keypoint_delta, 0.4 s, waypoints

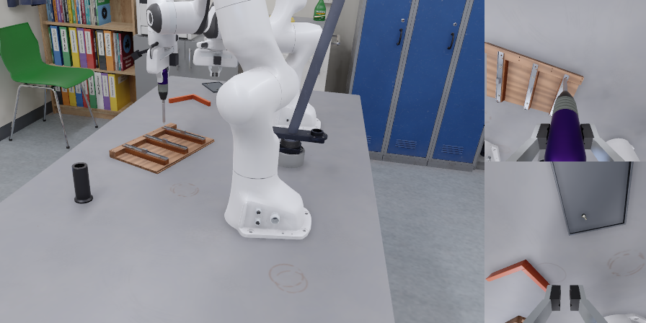R -99 532 1997, -3 99 -16, 97 6 22, 10. L -252 417 1492, 0 100 0, 19 0 98, 35. Camera 632, 2 44 90, 100 -5 0

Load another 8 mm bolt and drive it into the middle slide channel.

R515547535511505526500502549 L500499500493500466507500534
